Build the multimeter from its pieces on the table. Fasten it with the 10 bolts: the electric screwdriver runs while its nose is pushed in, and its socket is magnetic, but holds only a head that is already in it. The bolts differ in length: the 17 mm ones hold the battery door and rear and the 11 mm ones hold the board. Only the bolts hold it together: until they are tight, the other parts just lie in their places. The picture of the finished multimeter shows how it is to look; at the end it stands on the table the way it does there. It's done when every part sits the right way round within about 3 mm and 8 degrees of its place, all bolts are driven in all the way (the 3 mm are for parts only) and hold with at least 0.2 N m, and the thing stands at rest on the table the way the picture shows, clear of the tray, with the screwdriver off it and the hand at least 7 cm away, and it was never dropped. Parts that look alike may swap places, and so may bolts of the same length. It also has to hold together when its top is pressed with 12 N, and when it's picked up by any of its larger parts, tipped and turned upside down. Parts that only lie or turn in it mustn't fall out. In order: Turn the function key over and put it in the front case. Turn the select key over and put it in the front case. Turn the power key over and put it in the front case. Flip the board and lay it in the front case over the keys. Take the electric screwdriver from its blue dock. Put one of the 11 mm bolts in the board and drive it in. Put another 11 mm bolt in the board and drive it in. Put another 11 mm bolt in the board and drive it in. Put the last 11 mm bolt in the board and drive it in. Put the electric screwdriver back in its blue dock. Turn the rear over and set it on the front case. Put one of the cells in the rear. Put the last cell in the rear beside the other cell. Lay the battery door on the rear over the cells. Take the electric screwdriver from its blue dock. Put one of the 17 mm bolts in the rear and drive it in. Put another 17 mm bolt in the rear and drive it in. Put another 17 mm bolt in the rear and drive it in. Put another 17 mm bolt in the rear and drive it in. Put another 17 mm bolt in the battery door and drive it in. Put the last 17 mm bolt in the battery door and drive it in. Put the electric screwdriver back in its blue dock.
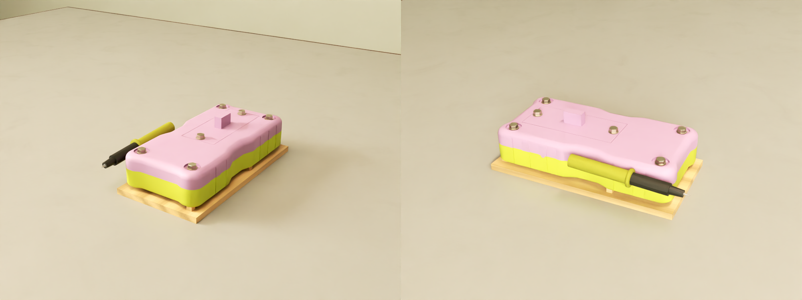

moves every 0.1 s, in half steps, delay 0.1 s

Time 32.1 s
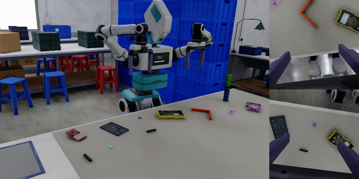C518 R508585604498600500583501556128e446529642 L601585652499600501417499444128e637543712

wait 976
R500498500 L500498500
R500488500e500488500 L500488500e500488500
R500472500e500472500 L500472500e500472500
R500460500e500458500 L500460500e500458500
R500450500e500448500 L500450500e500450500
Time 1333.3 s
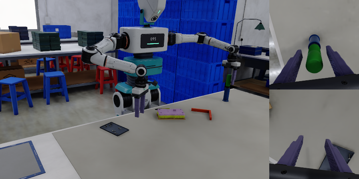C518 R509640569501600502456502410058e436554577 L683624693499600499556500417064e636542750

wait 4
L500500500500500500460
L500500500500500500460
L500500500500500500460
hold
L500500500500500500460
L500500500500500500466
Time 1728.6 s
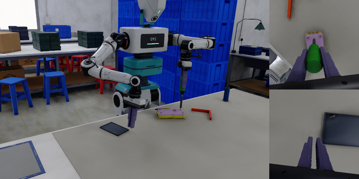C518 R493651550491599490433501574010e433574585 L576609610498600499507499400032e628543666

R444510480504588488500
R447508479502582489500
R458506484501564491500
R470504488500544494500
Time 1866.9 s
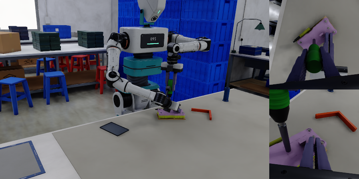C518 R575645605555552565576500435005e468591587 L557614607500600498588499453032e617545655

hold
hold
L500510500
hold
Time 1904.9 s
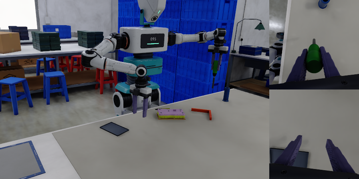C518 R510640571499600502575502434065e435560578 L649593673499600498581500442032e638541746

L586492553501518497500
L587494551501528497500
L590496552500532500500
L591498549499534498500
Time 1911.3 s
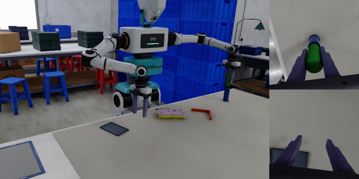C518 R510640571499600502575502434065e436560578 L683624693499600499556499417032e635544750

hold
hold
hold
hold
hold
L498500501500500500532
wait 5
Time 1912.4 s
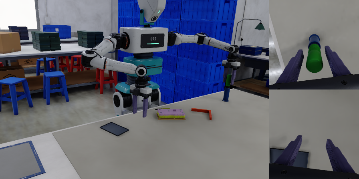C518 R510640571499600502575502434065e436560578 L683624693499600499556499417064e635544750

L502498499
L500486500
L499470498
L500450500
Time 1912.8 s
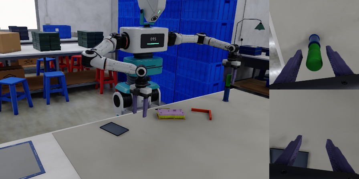C518 R510640571499600502575502434065e436560578 L683622693499600499556500417064e635544750

L500436500
L500430500
L500434500
L500448500
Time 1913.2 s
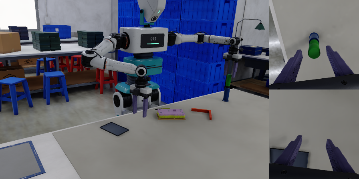C518 R510640571499600502575502434065e436560578 L683608693499600498556499417064e635542751

L500464500
L500482500
hold
hold
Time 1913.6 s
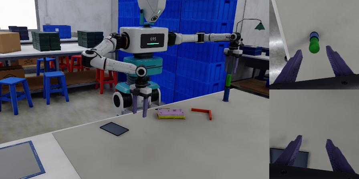C518 R510640571499600502575502434065e436560578 L683601693499600499556499417064e635542751

L500500500
hold
hold
hold
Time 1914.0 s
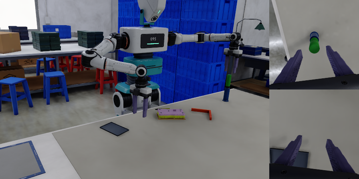C518 R510640571499600502575502434065e436560578 L683601693499600499556500417064e635542750

hold
hold
hold
hold
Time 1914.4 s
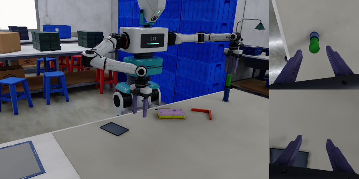C518 R510640571499600502575502434065e436560578 L683601693499600499556500417064e635542750

done
